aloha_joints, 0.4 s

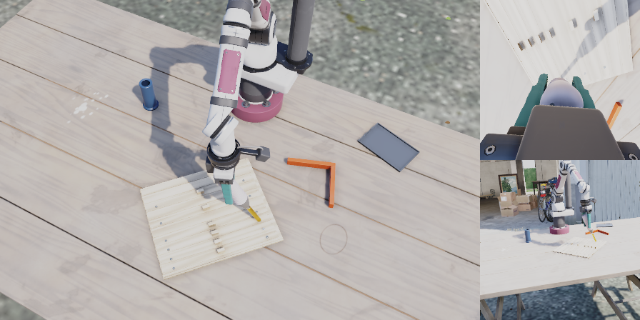R joints -15 29 100 -11 60 66, 389 123 142, -2 6 -100, -94 -35 -1, 36. Camera 862 392 1091, -49 -25 -83, -46 89 0
[-0.265, 0.504, 1.751, -0.190, 1.040, 1.153, 0.44]

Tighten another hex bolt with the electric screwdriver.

[-0.393, 0.492, 1.683, -0.397, 1.150, 1.362, 0.32]
